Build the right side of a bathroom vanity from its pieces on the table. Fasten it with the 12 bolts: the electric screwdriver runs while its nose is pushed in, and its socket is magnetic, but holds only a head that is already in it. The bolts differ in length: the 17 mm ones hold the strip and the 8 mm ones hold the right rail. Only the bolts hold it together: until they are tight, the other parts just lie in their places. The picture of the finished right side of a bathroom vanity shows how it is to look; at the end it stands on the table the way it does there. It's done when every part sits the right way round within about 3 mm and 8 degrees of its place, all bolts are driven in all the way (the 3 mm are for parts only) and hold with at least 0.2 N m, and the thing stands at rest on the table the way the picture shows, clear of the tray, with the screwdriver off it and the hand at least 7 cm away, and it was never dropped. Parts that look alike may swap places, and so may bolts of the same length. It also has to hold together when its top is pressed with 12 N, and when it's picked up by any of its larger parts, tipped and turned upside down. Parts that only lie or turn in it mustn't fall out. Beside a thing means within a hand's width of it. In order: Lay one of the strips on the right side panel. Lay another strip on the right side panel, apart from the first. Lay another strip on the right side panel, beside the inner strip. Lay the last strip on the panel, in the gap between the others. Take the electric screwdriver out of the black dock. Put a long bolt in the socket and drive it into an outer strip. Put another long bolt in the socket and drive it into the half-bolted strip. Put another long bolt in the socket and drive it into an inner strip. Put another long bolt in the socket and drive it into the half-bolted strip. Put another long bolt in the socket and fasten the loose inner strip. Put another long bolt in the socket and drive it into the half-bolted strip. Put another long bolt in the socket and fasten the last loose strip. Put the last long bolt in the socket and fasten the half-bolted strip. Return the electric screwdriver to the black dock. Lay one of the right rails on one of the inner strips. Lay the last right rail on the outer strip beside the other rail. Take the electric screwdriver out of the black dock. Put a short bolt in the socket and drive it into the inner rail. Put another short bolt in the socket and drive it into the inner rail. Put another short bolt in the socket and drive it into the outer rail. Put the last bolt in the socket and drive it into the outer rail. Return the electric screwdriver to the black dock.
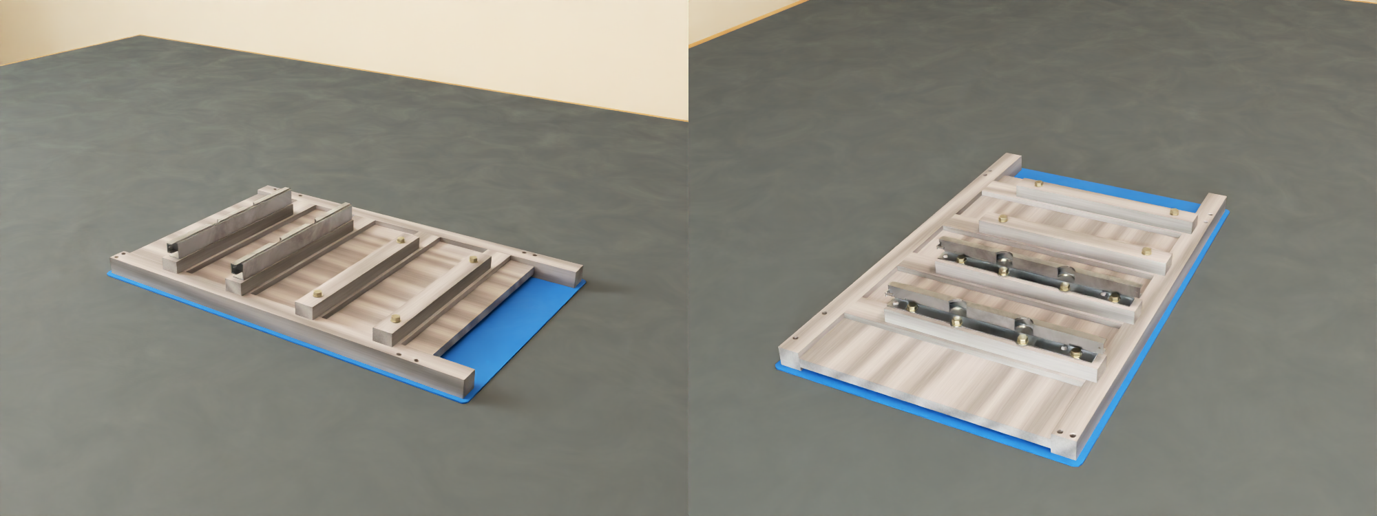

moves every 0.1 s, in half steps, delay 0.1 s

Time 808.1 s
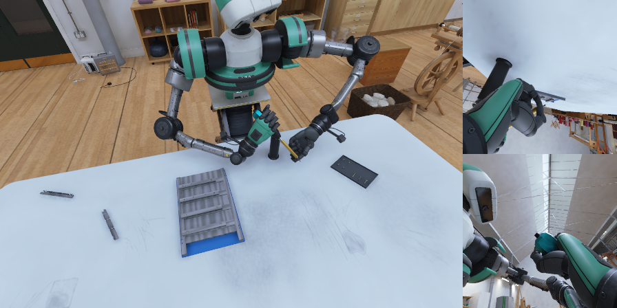C543 R530611429563478575522413456000t536565602i520536571m506534571r491529568l480528567e424636438 L551642393453498412553420474000t518460606i520448608m507455563r490457556l478458551e629587492

hold
Rt497507496
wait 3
L500498500500502500500
Rl499511481 L497498500496506502500
L497496500496512502500
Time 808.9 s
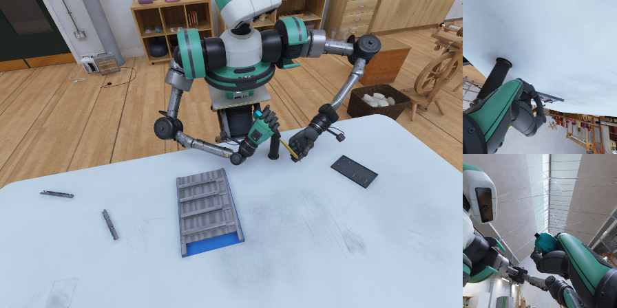C543 R530611428563478575522413456000t536565602i520536571m506534571r491529568l479528567e424636438 L551643393454499411553420473000t518460606i520448608m507455563r490457556l478458551e629586492

L499496501507518495500
L501496501519520488500t500493496i500504498e501476476
L500496500525522482500
L500498500526522481500
R500498500 L499498499525522482500
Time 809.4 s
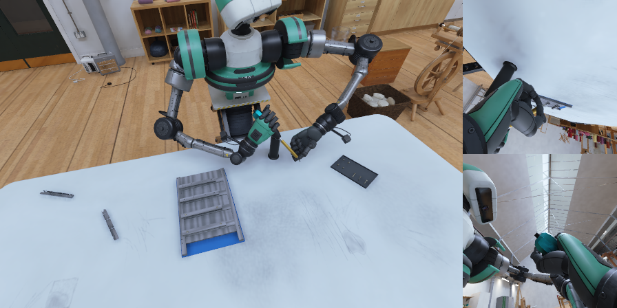C543 R530611429563478575522413456000t536565602i520536571m506534571r491529568l480528567e424636438 L550642394442510419543420459000t518460606i519448608m507455563r490457556l478458551e629584488

L501498499525522482500
L501496499525522482500t500496497i500502499
L500496497525522482500m500501502r500500501l500501501
L500496497525522482500i501503499m500501503r500501502l501501502
L500498497525522482500t501495496i501504498m500500502
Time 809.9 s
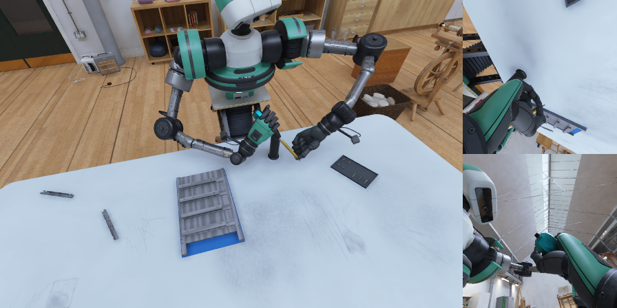C543 R530611429563478575522413456000t536565602i520536571m506534571r491529568l480528567e424636438 L550643394431537438520427435000t517460606i519448608m507455563r490457556l478458551e627580477

Rt498507495 L499498499525522482500t501494496r499500500
L499498499525522482500t501493496i500505498m500499499r500499499l500499499
L498498496525522482500m500500498r500499498
Rm500511486 L498498496525522482500m500500498
Rt498506496 L498496496525522482500i501505497
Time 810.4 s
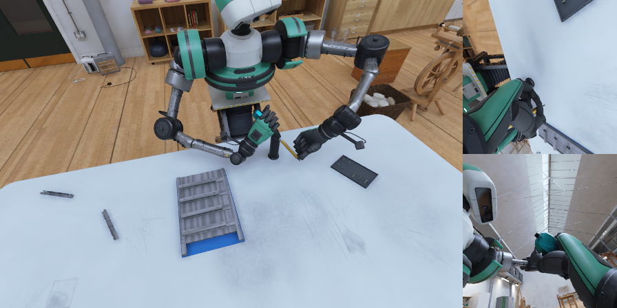C543 R530611429563478575522413456000t536566601i520536571m506534571r491529568l480528567e424636438 L550644395429560463494442419000t517460606i519448608m507455564r490457557l478458552e620576463

Rr498511483 L499496499526522483500
L499498499525522485500
Rt498506497 L499498499523522484500
L497500497525522482500
Rl498511481 L496500499522520482500
